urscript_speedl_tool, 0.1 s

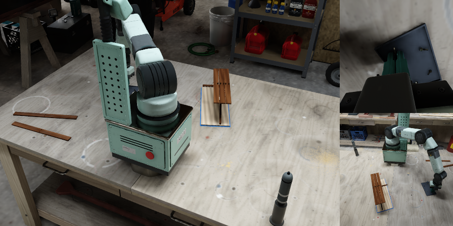R -242 987 1614, -1 100 -2, 88 0 -47, 6. Camera 1003, -1 58 81, 100 1 0

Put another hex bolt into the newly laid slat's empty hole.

speedl(in_tool([-0.006, 0.001, -0.030, 0.00, 0.00, 0.00]), a=5)
rq_move(255)
